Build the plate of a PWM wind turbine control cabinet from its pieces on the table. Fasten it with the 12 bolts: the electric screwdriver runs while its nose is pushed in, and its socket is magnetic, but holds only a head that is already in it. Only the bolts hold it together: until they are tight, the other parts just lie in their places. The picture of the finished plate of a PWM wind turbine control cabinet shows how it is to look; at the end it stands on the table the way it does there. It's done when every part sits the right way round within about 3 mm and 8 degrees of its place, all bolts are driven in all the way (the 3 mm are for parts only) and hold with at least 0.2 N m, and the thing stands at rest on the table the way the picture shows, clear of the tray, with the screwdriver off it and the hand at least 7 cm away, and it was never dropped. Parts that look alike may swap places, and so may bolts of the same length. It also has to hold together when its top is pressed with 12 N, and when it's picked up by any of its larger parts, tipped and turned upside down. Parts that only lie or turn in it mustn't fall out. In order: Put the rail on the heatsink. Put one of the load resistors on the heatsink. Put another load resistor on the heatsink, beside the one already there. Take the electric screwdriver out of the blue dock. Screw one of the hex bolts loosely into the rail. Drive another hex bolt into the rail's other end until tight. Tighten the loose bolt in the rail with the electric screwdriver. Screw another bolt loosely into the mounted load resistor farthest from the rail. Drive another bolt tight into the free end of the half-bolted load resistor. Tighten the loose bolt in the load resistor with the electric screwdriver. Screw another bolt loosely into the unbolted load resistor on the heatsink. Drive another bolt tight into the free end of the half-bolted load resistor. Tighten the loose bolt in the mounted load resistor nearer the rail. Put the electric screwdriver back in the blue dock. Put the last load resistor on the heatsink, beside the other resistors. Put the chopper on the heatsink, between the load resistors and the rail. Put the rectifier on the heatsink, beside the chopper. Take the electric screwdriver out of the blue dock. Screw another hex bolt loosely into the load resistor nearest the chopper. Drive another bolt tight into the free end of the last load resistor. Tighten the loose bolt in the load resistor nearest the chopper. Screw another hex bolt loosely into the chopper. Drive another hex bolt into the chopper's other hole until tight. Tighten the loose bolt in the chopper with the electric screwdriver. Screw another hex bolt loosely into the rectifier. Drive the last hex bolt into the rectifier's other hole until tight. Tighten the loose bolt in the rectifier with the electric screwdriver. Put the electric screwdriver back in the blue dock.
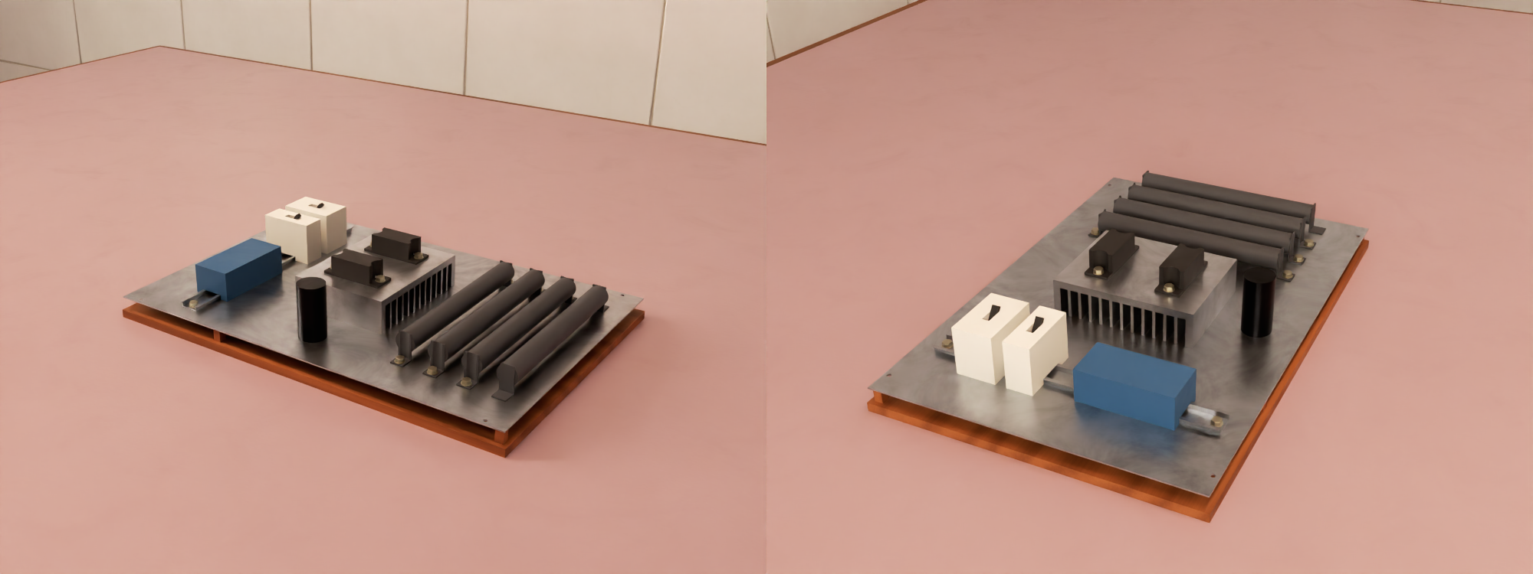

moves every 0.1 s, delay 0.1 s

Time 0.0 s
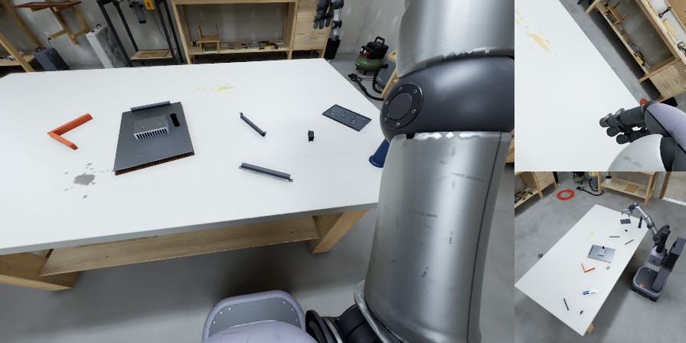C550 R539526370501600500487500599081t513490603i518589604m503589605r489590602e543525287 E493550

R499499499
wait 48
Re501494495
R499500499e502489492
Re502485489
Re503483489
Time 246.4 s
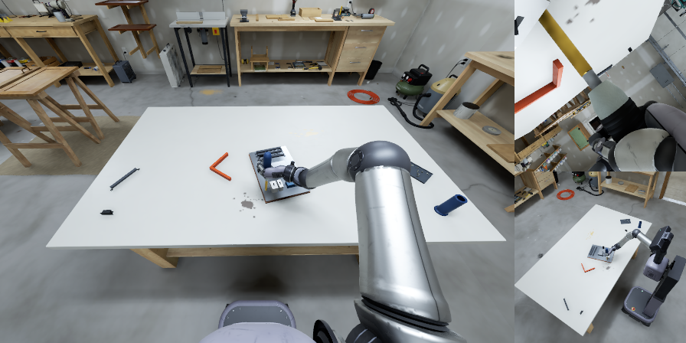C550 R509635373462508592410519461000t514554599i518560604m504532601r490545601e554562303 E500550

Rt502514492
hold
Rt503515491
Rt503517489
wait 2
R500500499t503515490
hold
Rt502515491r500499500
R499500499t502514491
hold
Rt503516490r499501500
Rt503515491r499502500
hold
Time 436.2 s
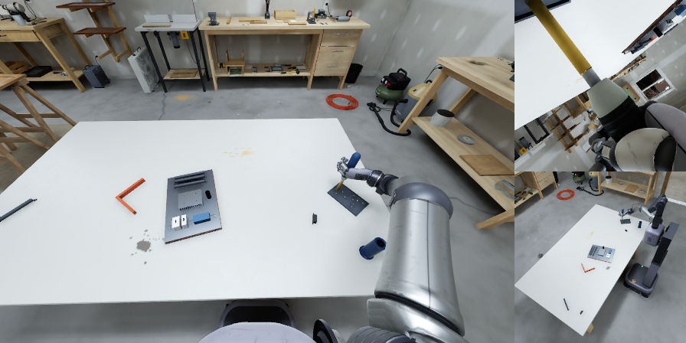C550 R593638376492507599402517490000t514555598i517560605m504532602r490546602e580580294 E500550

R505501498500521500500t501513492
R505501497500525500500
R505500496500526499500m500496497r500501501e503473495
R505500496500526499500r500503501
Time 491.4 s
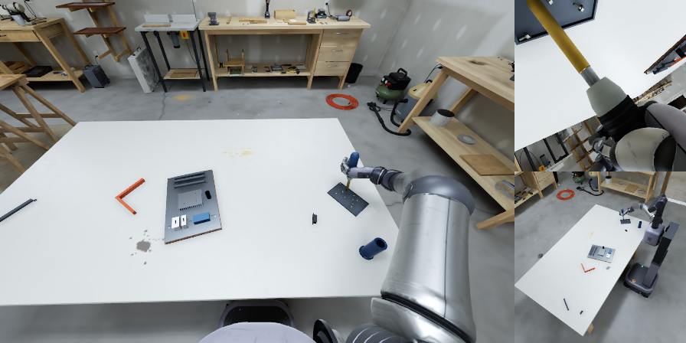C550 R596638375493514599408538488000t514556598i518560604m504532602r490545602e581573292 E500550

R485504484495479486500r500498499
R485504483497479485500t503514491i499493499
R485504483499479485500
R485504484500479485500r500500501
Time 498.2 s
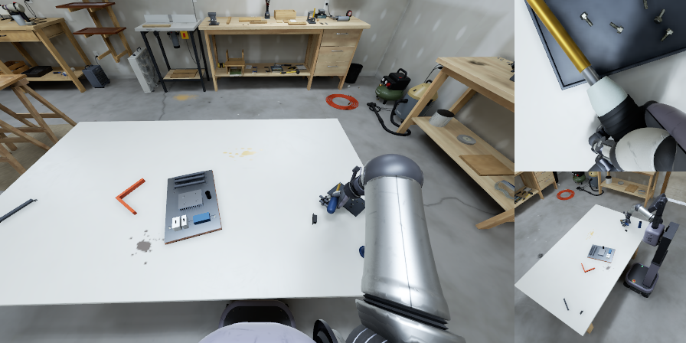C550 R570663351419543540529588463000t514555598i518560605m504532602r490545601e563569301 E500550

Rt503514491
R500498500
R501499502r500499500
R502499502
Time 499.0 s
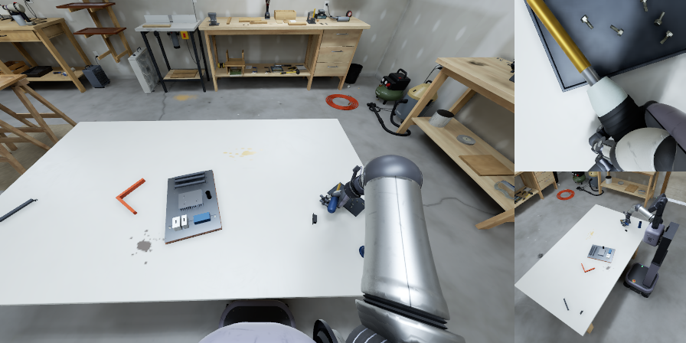C550 R571663352419544540529588463000t514555598i517560604m504532602r490545601e564569302 E500550

Rt503514491
Rr500499500
hold
R498499499
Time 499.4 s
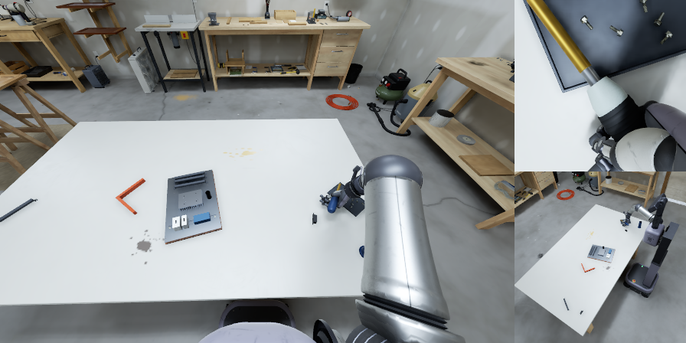C550 R571663352419544540529588463000t514556598i517560604m504532602r490545601e564569302 E500550

R497499498501499501500t502513492
R497497498504502506500r500501500
R497496499507504510500
R500496500507504509500
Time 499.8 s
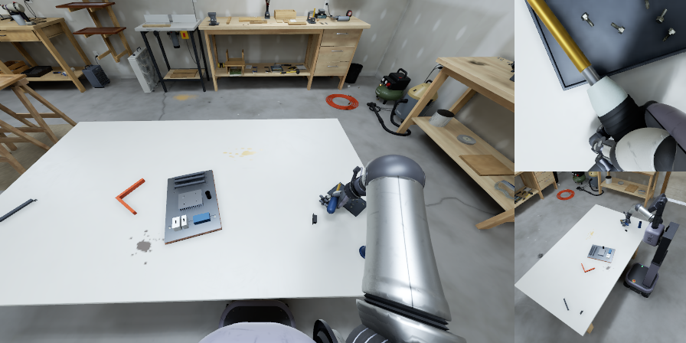C550 R571663351419540542526590465000t514555598i517560604m504532602r490545601e564569301 E500550

R501497502t503514491r500499500
R502498502
R501498501500500501500
hold
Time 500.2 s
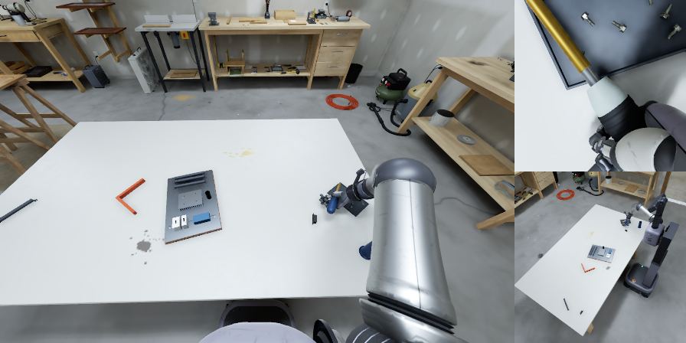C550 R571662352417533546519593469000t514556598i517560604m504532602r489545601e568570300 E500550

Rt502513492m501496497r500501500
hold
hold
R499499500500499500500t503514491r500498500
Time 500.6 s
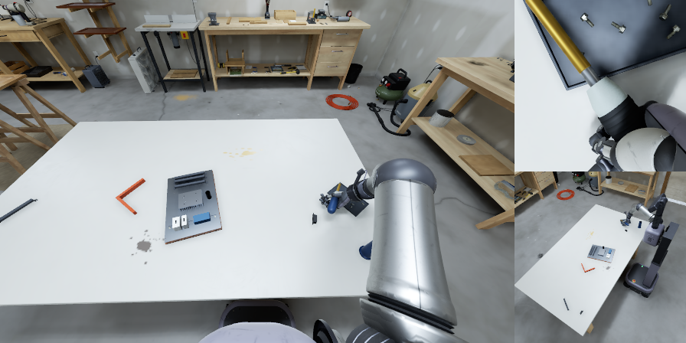C550 R571662352417532546519593468000t513555598i517560604m504531601r489546601e568570300 E500550

hold
R497499499
R496498498502500502500r500502501
R496496498505503508500r500503501
R499495499507504510500
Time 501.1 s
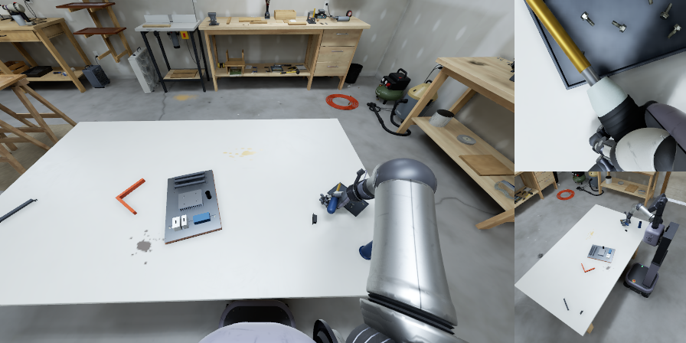C550 R571662352417531547518593469000t513556598i517560604m504531601r489545601e568570300 E500550

R502495501505503509500t503513492r500500499
Rr501497499
R501498501r501496498
Rt503514491m500497499
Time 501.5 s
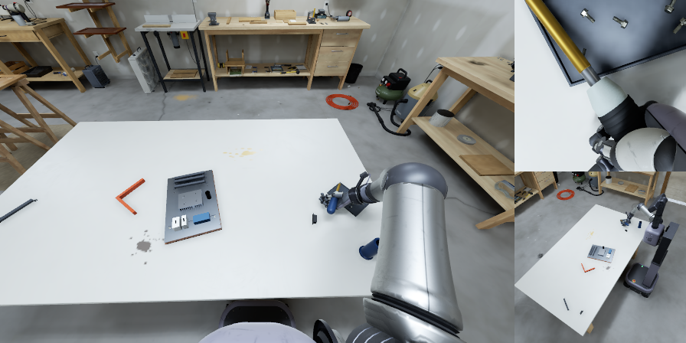C550 R571661352417521551508596474000t513555598i517560604m504531601r490546601e572571298 E500550

R500499500500500500500r500499500
hold
hold
Rr500501500
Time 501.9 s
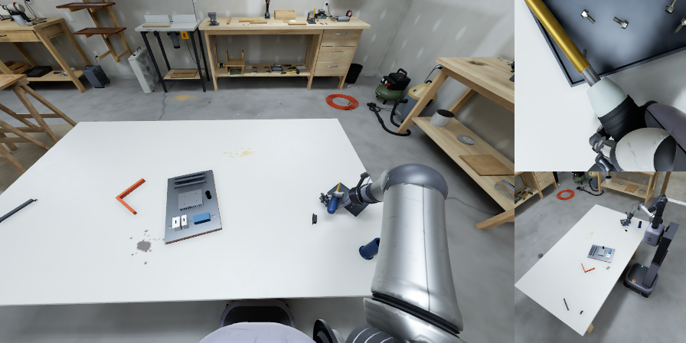C550 R571661352417520552507596475000t514556598i517560604m504532602r490544601e573571298 E500550

Rr500502500
R498499499r500501500
R497499498r500498499
R497497498502501504500t503513492
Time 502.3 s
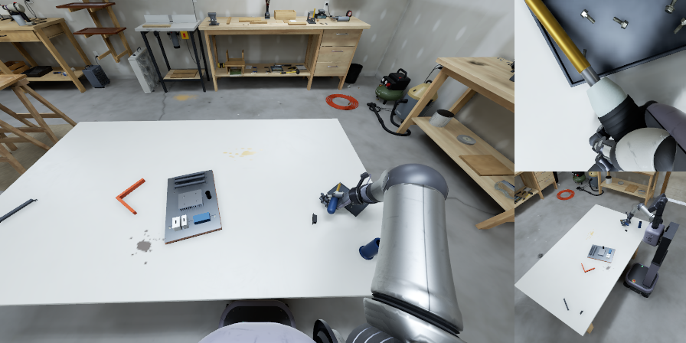C550 R571661352417520552507596475000t514556598i517560604m504532602r490546601e573571298 E500550

R498495499506504509500
R500495500506504510500
R502496501505503507500t503514491r500500501
R503497502
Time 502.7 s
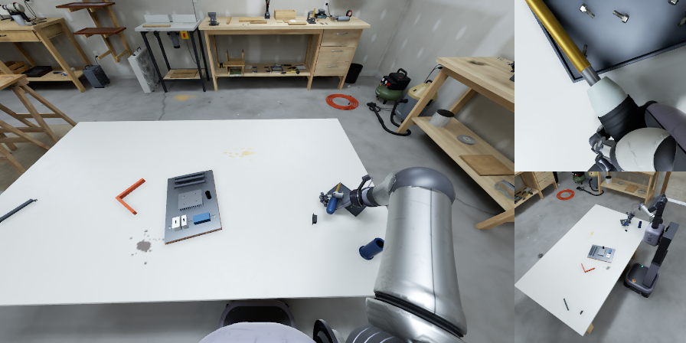C550 R571660352417510555499598479000t514555598i517560604m504532602r490544600e575572296 E500550

Rr500501501
Rr500502501
R500499500
Rr500501500
Rt503513492r500499499
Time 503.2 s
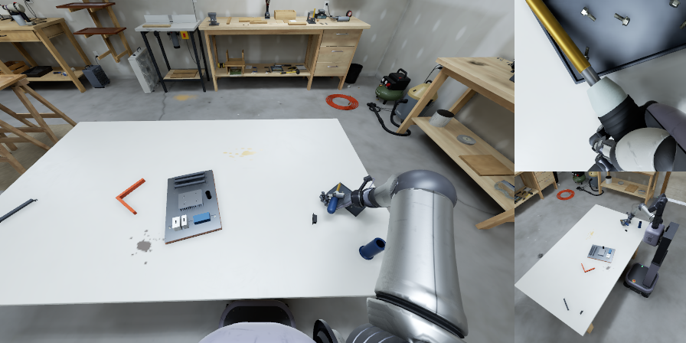C550 R571659353418508556496598481000t514556598i517560604m504532602r490547602e577573296 E500550

hold
Rr500498499
R498499499t503514491i500493499r500498499
R497498498500500501500
R497497498503502506500
R498495499506504511500m501496497
R501495500506504510500t502513492i500492499
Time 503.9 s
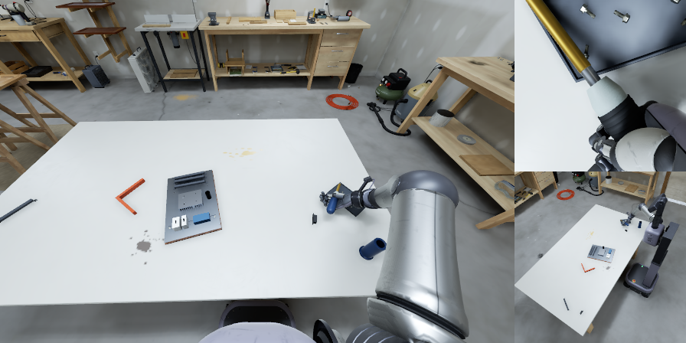C550 R571659352418504557493598483000t514556598i518561605m504532602r490544601e577573295 E500550

R503496501m501495497
hold
R501498501t503514491
hold
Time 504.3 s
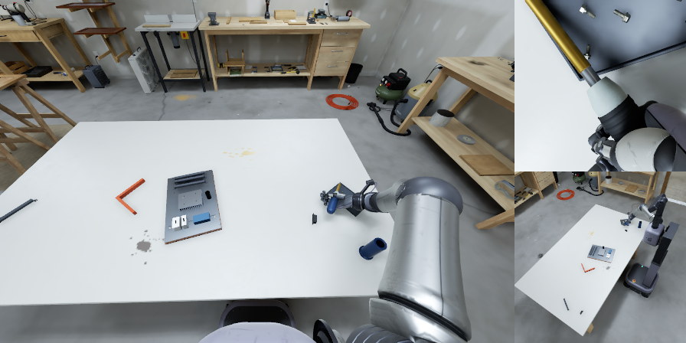C550 R572658353420496560485598488000t514555599i518560605m504531601r490544601e580576294 E500550

hold
Ri499492498
Rr500500501
hold
R499499499r500501501
R497499498r500502501
R497499497501500502500r500503500
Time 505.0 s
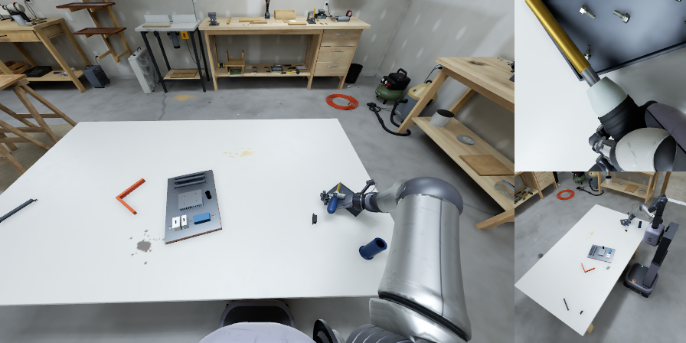C550 R572658353420496560485598488000t514556598i518560604m504531601r490545602e580576294 E500550

R498497498504503507500r500501500
R500495499506504510500r500498499
R503495501505504509500r500496498
R504496501
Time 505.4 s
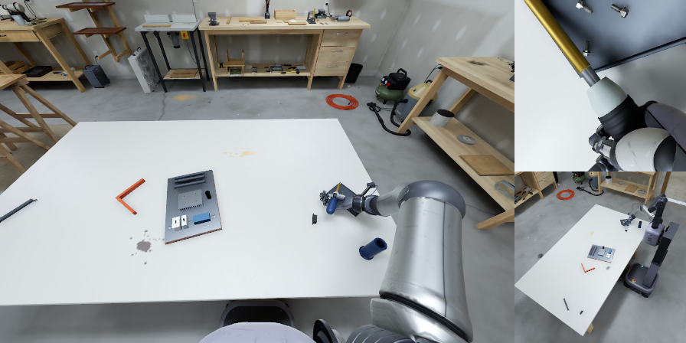C550 R572657353422487562478597492000t514556598i518560604m504531601r490546602e582577292 E500550

R502498501r500499500
hold
hold
Rr500501500
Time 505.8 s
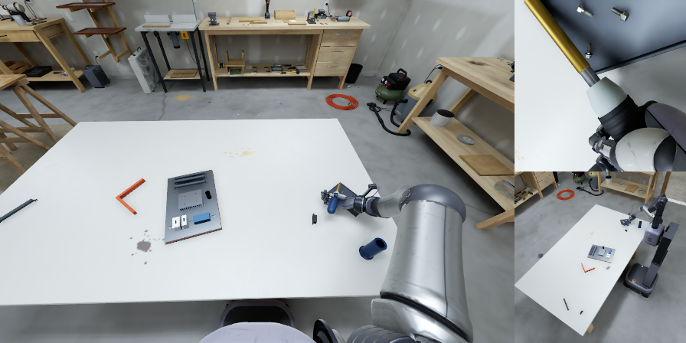C550 R573657353424484563475597494000t514556598i518560604m504531601r490545601e583579292 E500550

Rt504513492r500501500
hold
Rm500496498r500498499
R499499499
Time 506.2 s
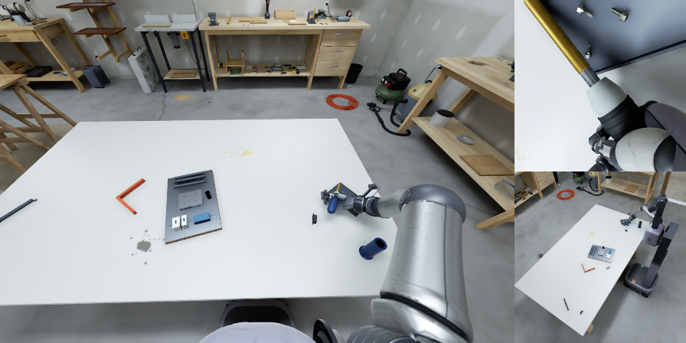C550 R573657353424484563475597494000t514555598i518560604m504532601r489545601e583579292 E500550

R497499498t503514491m500497498
R497498498502501503500
R499497498506503509500r500500501e510511492
R501496499507504511500
R504496501m500497499r500501501
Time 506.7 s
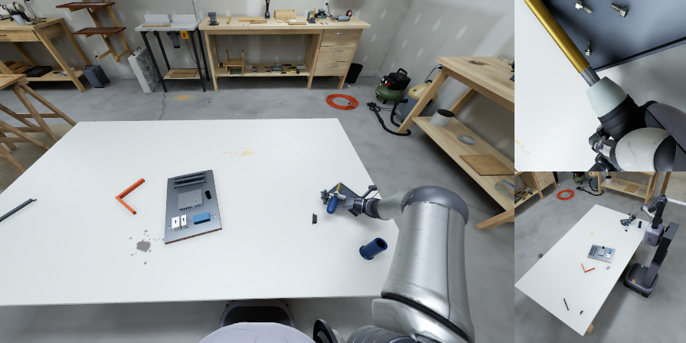C550 R572655353426478564470595498000t514556598i518560604m504532601r489545601e584579291 E500550

Rr500502501
hold
Rr500501500
Rt503513492m500496497r500499499
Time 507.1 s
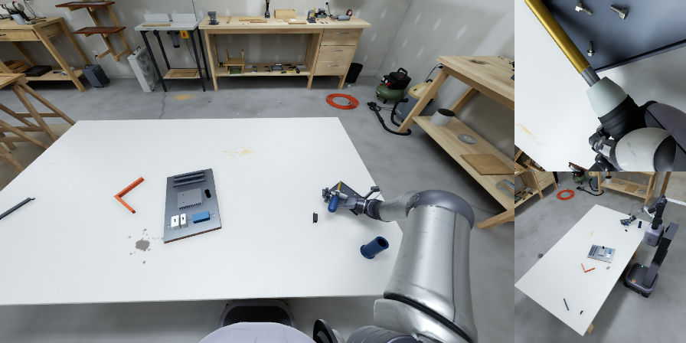C550 R573653353429472564465594502000t514556598i518560604m504533602r489547602e586580289 E500550

Ri500493499r500498499
Rr500497499
Rm500497499
Rr501500500
R499499500t502514491r500502500
R498499499m500496497
R498498499502501503500r500498499
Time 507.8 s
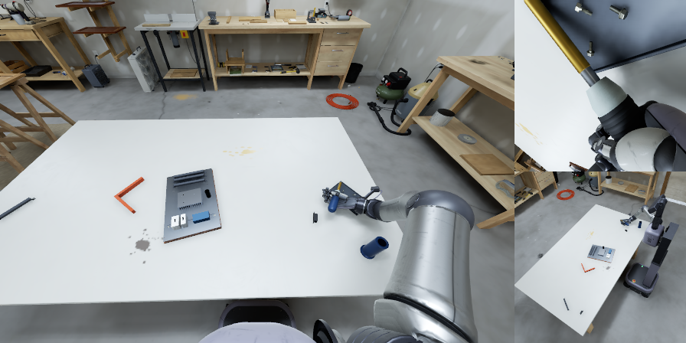C550 R573653353429472564465593502000t515555598i518560605m504533602r490546601e586580289 E500550

R499496499505504509500t502513492
R502496499506505510500m500497499
R504496500505503508500
R504498501i499492498
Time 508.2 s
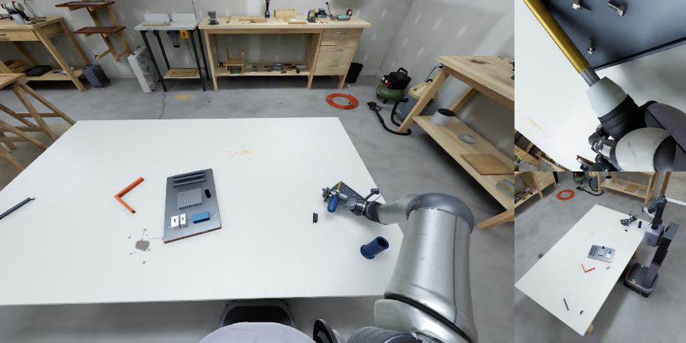C550 R573652353433464565459591507000t514555598i518560605m504532601r490545601e587583288 E500550

Rt502514491m500496497
Rr500500501
hold
Rm500497499r500501500
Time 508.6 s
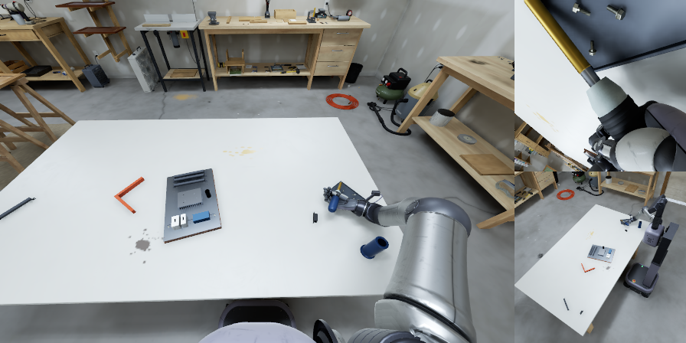C550 R575652353435460565455589510000t514556598i518560604m504532601r490545601e587585288 E500550

Rr500502500
Rr500501500
Rt503513492m500496498r500498499
R498499500
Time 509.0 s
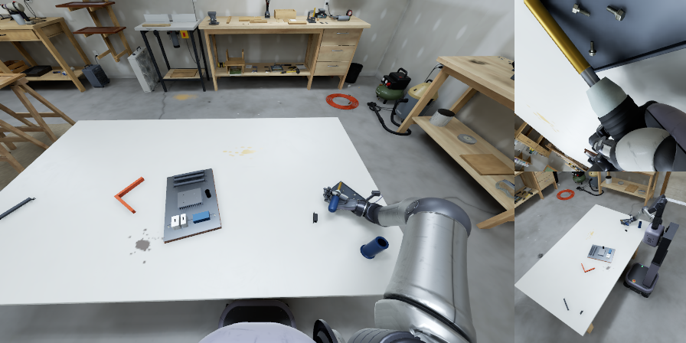C550 R575652353436460565455589510000t514556598i518560604m504533602r489547601e587585288 E500550

R496499499m501495497
R496498498
R497497497
R497497496498499497500t503514491m501495497
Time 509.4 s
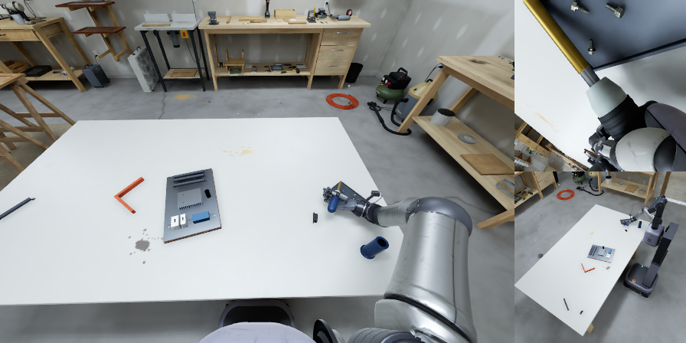C550 R574652353436460565455589510000t514555598i518560604m504532602r489544600e587584288 E500550

R497497497496498495500m501494496
R496499498494495490500r500500501
R495501499491493486500m501495497
R495503499489492483500m500497498r500501501
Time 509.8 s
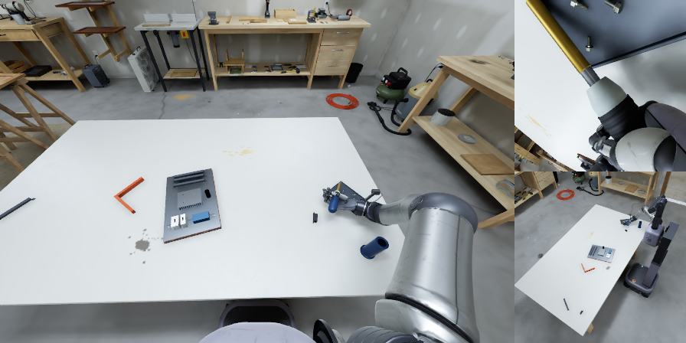C550 R573652352431467565461592505000t514556598i518560604m504531601r489544601e587581288 E500550

R496504499488492481500r500502501
R496504499488492481500
R496504499488492481500m500497499r500501500
R496504498488492481500r500499499
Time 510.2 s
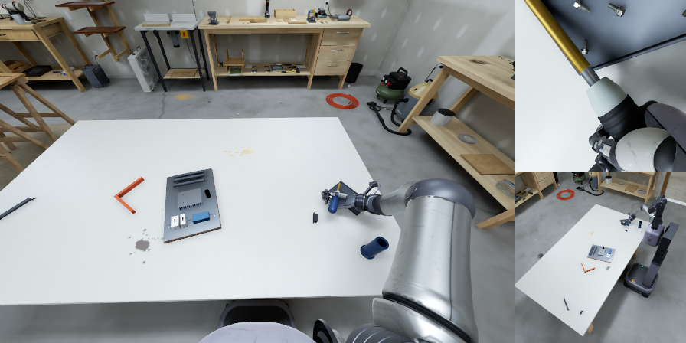C550 R572654352421490561480597490000t514556598i518560604m504531601r489546602e583575291 E500550

R496504498488492480500
R497504498488491480500t502512492r500498499
R498504498488491480500r501498499
R498504498488492481500m501496497
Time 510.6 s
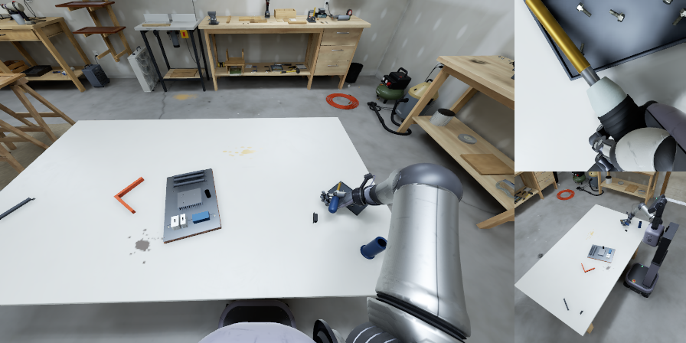C550 R571657351416515553502597476000t514556598i518560604m504532602r489545601e576569296 E500550

R498504498488492481500
R498503498489493483500m501496497
R499503498492494486500m501495498
R499502499495496491500m501496498
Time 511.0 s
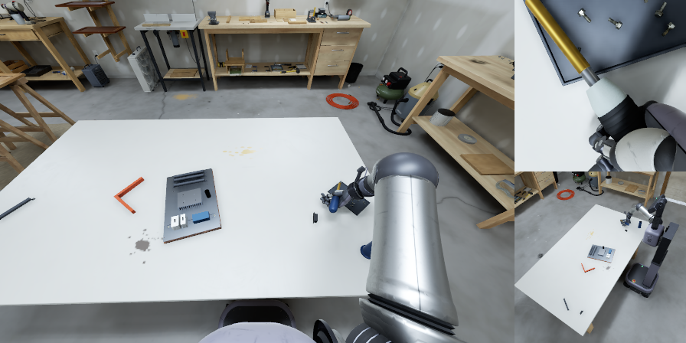C550 R570659350417537543523591465000t514556597i518560604m504531601r490544600e567566300 E500550

R499503501497498495500
R500502502m501496497
R501501503
R502499502
